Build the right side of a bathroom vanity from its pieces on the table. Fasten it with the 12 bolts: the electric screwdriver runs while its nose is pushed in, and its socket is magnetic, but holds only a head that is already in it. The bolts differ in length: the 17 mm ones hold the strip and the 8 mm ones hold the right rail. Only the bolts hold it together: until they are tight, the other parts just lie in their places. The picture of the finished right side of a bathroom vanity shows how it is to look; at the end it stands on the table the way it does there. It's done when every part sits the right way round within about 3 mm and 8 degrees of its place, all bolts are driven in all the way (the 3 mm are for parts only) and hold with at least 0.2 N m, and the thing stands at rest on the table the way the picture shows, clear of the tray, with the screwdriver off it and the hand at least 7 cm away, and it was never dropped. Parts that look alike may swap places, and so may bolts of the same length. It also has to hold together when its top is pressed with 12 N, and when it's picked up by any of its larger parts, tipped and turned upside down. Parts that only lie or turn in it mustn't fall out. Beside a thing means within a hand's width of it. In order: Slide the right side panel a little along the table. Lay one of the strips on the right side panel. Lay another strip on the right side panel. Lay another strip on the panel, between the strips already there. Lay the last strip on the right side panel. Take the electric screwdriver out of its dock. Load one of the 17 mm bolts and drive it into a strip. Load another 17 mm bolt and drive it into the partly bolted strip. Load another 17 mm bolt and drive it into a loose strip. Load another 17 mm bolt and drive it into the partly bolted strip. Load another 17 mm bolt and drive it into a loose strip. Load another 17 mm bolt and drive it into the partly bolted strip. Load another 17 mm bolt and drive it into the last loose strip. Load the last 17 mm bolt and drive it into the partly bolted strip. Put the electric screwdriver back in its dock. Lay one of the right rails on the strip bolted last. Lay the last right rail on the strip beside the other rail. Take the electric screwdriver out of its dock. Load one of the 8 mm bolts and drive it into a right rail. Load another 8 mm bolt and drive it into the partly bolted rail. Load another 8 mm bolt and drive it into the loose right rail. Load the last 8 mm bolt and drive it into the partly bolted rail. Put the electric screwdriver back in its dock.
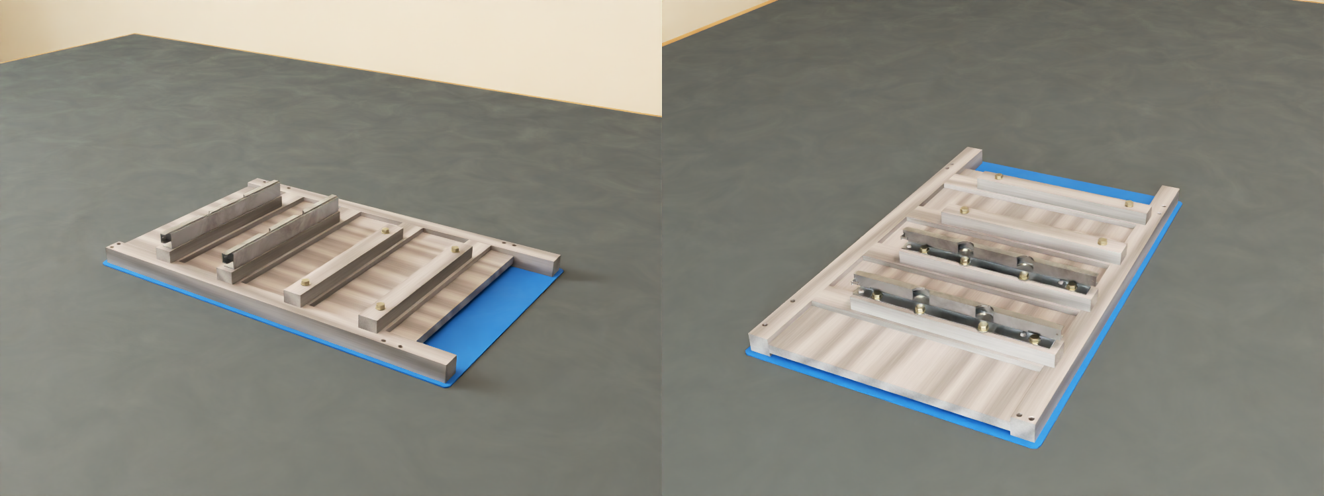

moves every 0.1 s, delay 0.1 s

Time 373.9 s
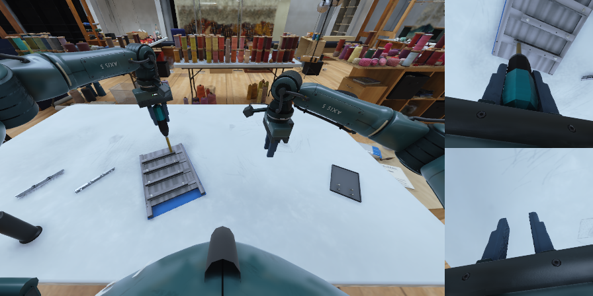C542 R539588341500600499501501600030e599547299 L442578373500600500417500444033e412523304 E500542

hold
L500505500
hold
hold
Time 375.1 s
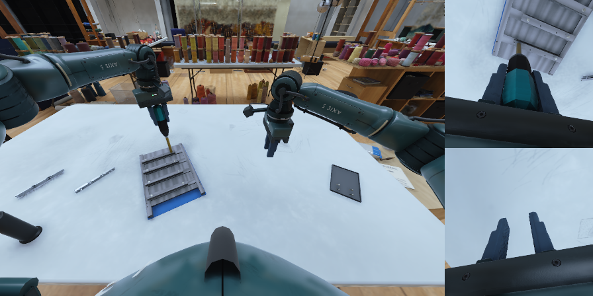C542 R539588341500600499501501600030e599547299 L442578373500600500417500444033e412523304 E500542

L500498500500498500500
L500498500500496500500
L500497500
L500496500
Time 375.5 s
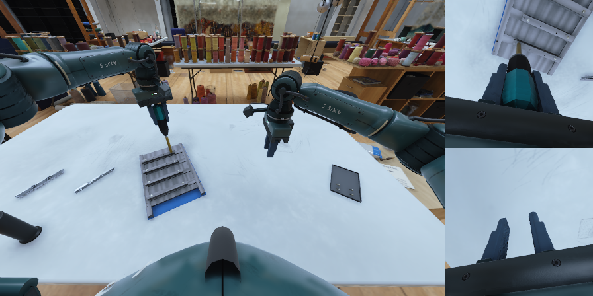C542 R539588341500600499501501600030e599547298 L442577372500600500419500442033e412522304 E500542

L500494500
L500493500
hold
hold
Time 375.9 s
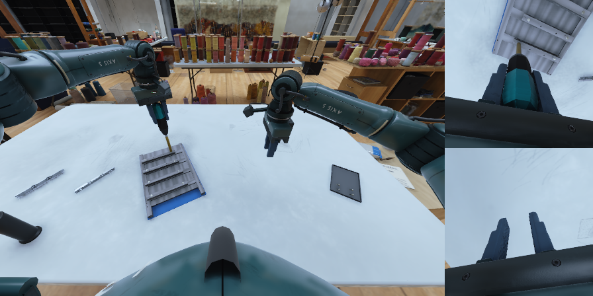C542 R539588341500600499501501600030e599547298 L442576373500600500419500441033e412522304 E500542

hold
hold
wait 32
L500494500
L500488499
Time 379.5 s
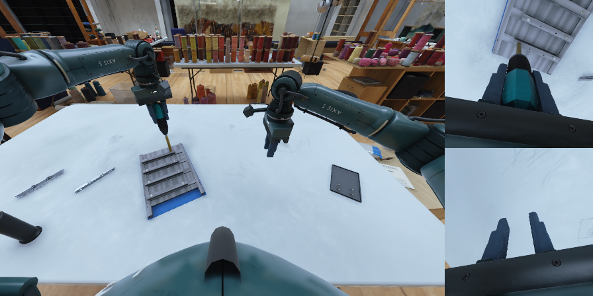C542 R539588341500600499501501600030e599547298 L442576373500600500419500441033e412522304 E500542

L500479499
L500473500
L500468500
L501467500
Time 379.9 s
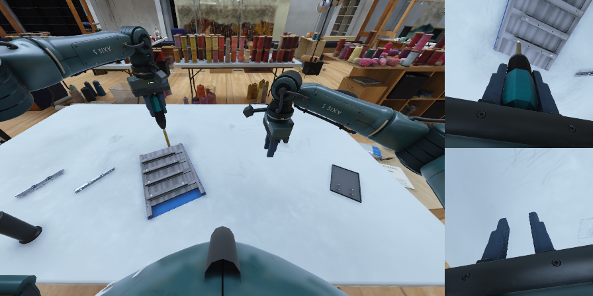C542 R539588341500600499501501600030e599547298 L442567373500600500419500441033e413519303 E500542

L501476500
L500489500
hold
hold
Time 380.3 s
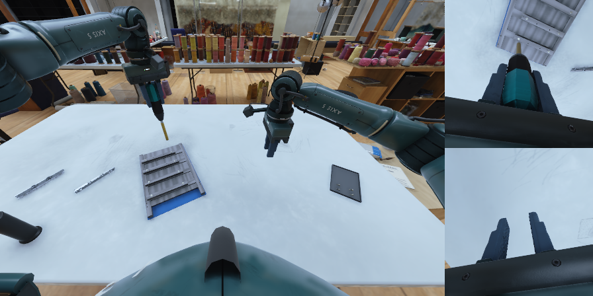C542 R539588341500600499501501600030e599547298 L442560373500600500419500441033e416515303 E500542

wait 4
B500501500
B499504500
B497509500
B495515500
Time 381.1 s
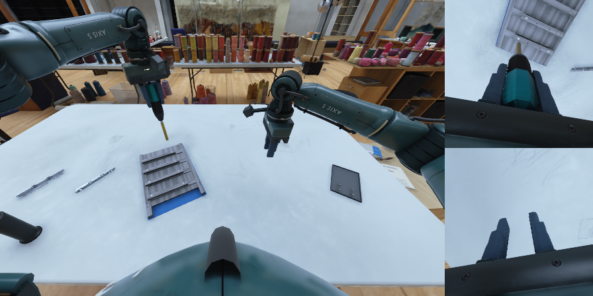C542 R539588341500600499501501600030e598547298 L442560373500600500419500441033e415515303 E500542

B493520500
B492524500
L500498499 B490528500
Le501496499 B489531500
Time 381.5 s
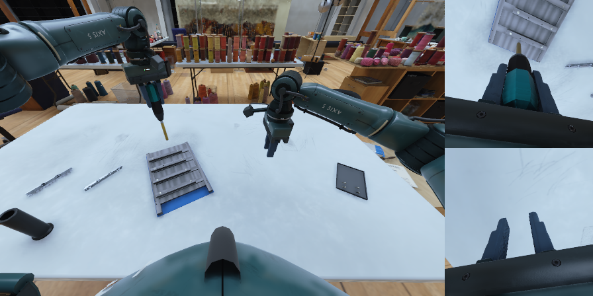C542 R539588341500600499501501600030e599547298 L442560373500600500419500441033e415515303 E500542

B489534500
B488536500
B488537500
B487538500
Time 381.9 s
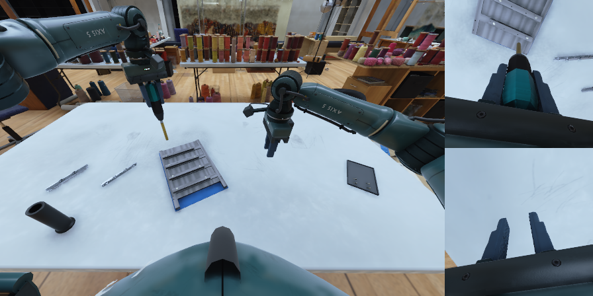C542 R539588341500600499501501600030e599547298 L442559372500600500419500441033e416514303 E500542

B487538500
B487538500
B488537500
B488535500
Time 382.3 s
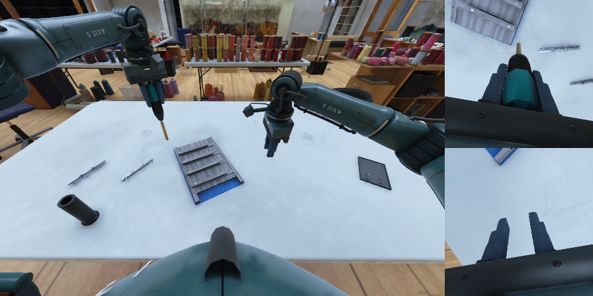C542 R539588341500600499501501600030e599547298 L442559372500600500419500441033e416514303 E500542

B489532500
B490529500
B492524500
B493520500
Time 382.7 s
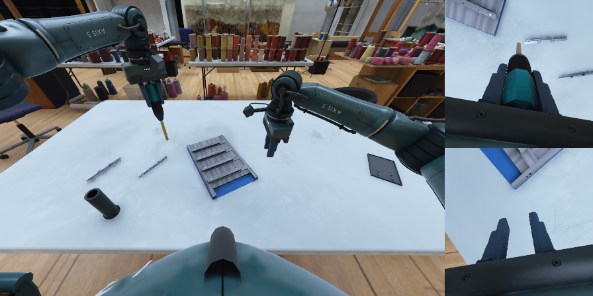C542 R539588341500600499501501600030e599547298 L442559372500600500419500441033e416514303 E500542

B495516500
B496512500
B498507500
L501499500
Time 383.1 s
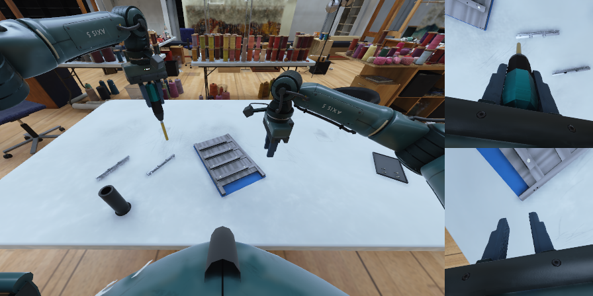C542 R539588341500600499501501600030e599547298 L442560372500600500419500441033e416514303 E500542

hold
hold
hold
hold
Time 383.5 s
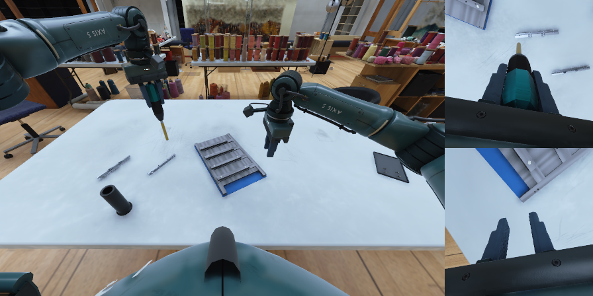C542 R539588341500600499501501600030e599547298 L442560372500600500419500441033e416514303 E500542

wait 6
L500493499
L499480497
L496468490
L492461478
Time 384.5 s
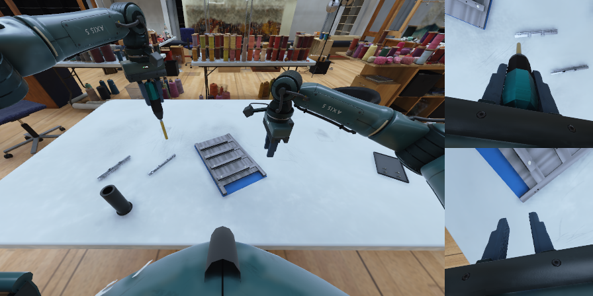C542 R539588341500600499501501600030e599547298 L442557372500600500419500441033e416513302 E500542

L487463467500501500500
L483471458
L481481452
L480488450499501500500e458496465
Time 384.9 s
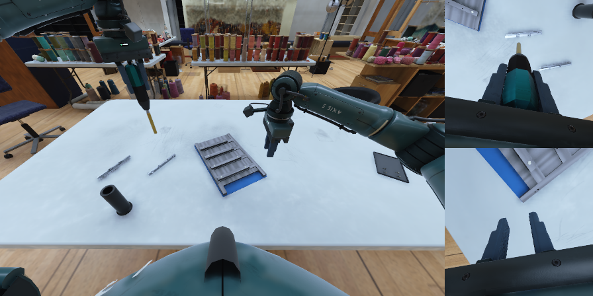C542 R539588341500600499501501600030e599547298 L437542360500600500419500442033e405506294 E500542

L479494448
L480499448499501500500
L480504448
L480508450500501500500e467514462
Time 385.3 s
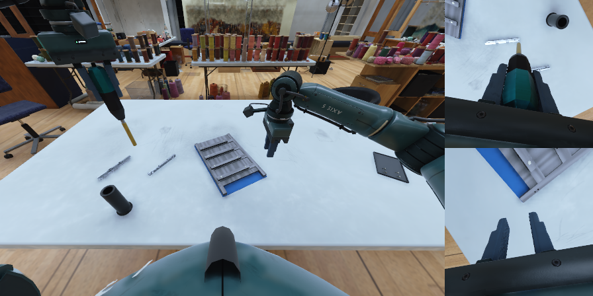C542 R539588341500600499501501600030e599547298 L429540338499600500418500443033e388507279 E500542

L480512451
L481516451499501500500
L484519457
L489519470499501500500
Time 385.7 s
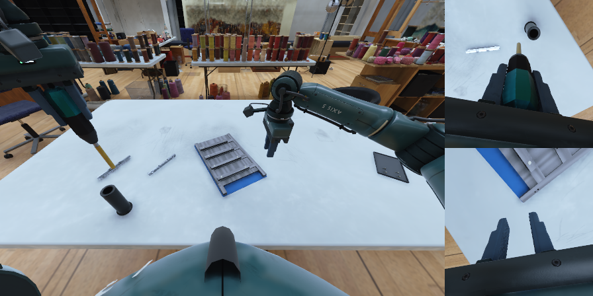C542 R539588341500600499501501600030e599547298 L420545318499600501417500444033e375515264 E500542

L494515483
L498508493
hold
hold
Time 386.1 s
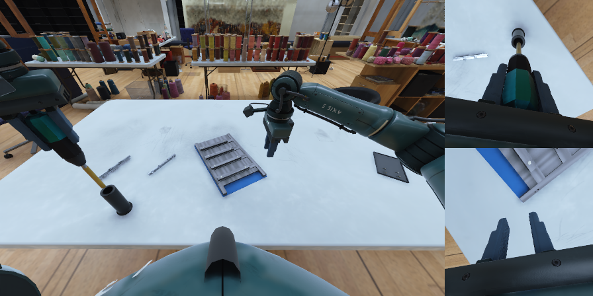C542 R539588341500600499501501600030e599547298 L417551309499600500417500444033e370522257 E500542

hold
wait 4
L500503500
L500511501
L500520501
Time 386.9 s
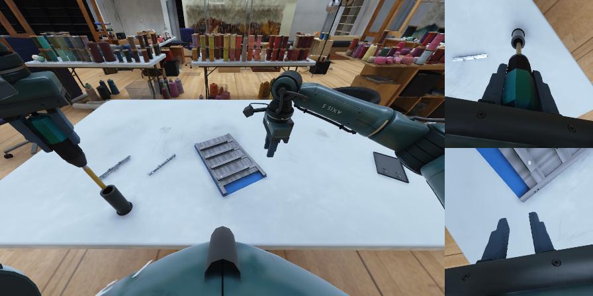C542 R539588341500600499501501600030e599547298 L417553309499600500417500444033e370522257 E500542

L500528500
L500532500
L500534500e497509494
L500530500
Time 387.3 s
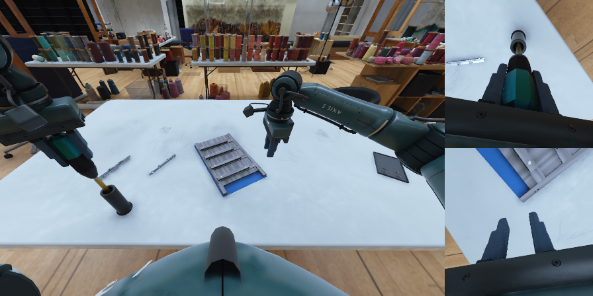C542 R539588341500600499501501600030e599547298 L417567309499600500417499444033e368527255 E500542

L500523500
L500515500
L500510500
L500505500
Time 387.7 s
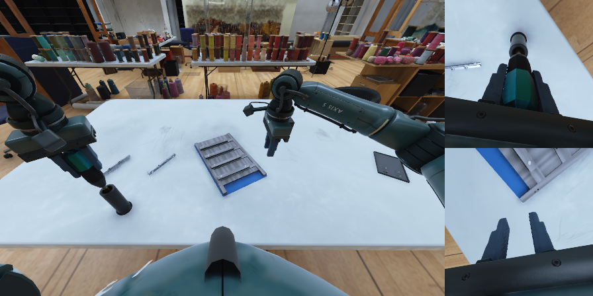C542 R539587341500600499501501600030e599547298 L417574310500600500417500444033e368529254 E500542

hold
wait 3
L501500499
L501502499
L501505500
